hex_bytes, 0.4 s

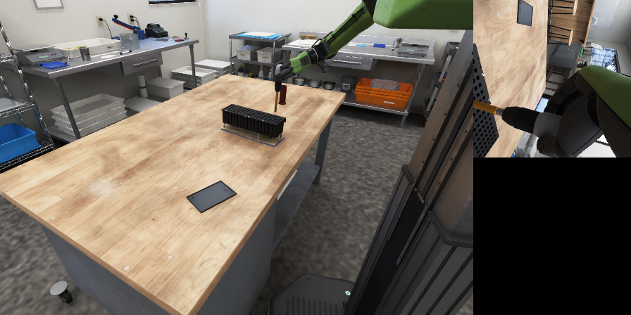R 183 316 1145, -75 49 43, -49 1 -87, 27, tips 16 24 124, 23 67 125, 6 66 125, -10 43 55. Base. Camera 606, 0 54 84, 100 0 0

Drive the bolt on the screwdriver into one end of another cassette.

83F80A80B827842800DE8800800800800800800800800800800800800800800800
